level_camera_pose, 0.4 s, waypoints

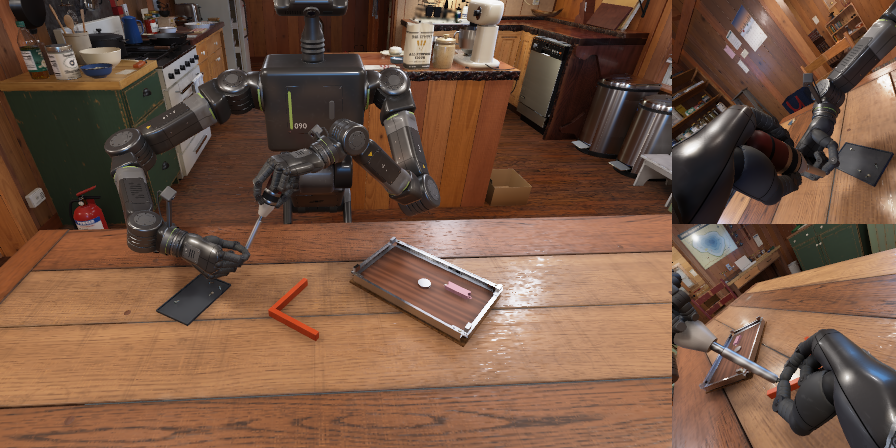R -196 533 706, 78 39 49, 53 0 -85, 0, tips 18 39 106, 19 51 108, 7 45 63, -10 43 56, -22 42 51. L -143 416 740, -45 85 -28, 74 53 42, 28, tips 16 -24 124, 24 -67 125, 7 -67 125, -10 -43 56, -22 -42 51. Base. Camera 658, 0 54 84, 100 0 0
R451633427578539549553500415000t500500500i500500500m500500500r500500500l500500500 L464604435455585472574553542028t500500500i500500500m500500500r500500500l500500500 B500500500

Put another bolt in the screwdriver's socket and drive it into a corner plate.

Rt503515491i504485489 L465604435455585472573553542012t503469489i497518494m499512495
